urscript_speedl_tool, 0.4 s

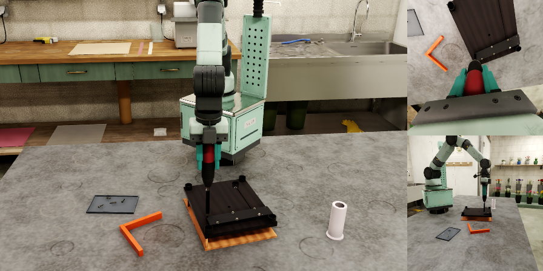R 12 482 911, 0 100 0, 100 0 6, 34. Camera 712, 0 40 92, 100 0 0

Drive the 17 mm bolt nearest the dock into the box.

speedl(in_tool([-0.003, -0.001, 0.007, 0.00, 0.00, 0.00]), a=5)
rq_move(254)
